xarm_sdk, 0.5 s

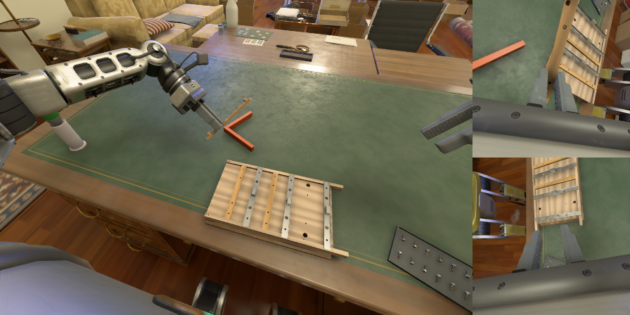R 413 -213 253, -24 59 -77, 97 14 -19, 29. L 478 187 127, -12 -75 -65, -90 -19 38, 12. Base. Head 17 50. Camera 113 23 463, 62 19 -77, 29 -96 0
right.set_servo_cartesian([413.0, -212.6, 253.2, -166.0, -37.3, 89.5])
right.set_gripper_position(221)
left.set_servo_cartesian([478.2, 186.7, 126.8, 149.6, -40.9, -56.9])
left.set_gripper_position(92)
base.move(0.0, 0.0, 0.0)
head.move(17.1, 50.0)

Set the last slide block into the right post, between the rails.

right.set_servo_cartesian([421.9, -201.1, 252.9, -152.2, -45.1, 67.7])
left.set_servo_cartesian([453.9, 96.2, 144.0, 123.2, -52.3, -33.9])
left.set_gripper_position(0)
base.move(-0.1, 0.0, 0.0)
head.move(17.0, 50.0)
